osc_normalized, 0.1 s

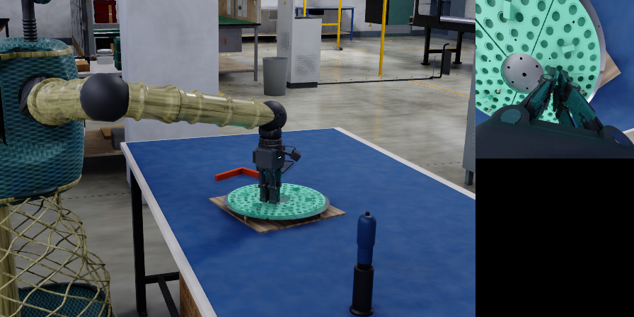R 637 -622 57, 0 0 -100, -78 -62 0, 6. Base. Camera -30 -2162 646, 33 90 -27, 94 -35 0

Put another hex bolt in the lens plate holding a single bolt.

[0.000, 0.000, -0.008, 0.000, 0.000, 0.000, 1.00, 0.000, 0.000, 0.000]
